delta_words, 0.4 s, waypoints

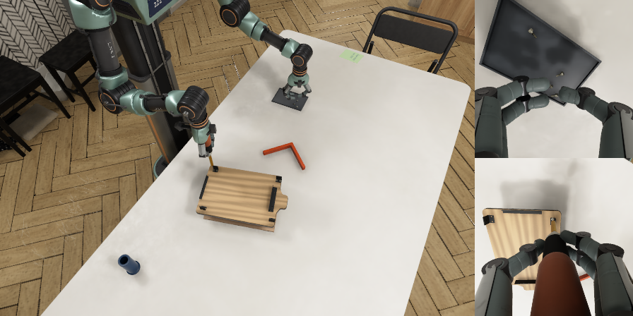R -146 854 614, 3 100 5, 12 -6 99, 18, tips 0 -18 145, 12 16 146, -12 18 146. L 214 1050 1028, 0 100 1, 100 0 2, 10, tips 0 14 130, 12 -13 130, -12 -13 130. Base. Camera 1088, -4 83 56, 100 5 0

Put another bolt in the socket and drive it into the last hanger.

R up 1 close 15t500531484i500477490m500472486 L right 0 ccw 6 open 1t500500500i500500500m500500500 B500500500
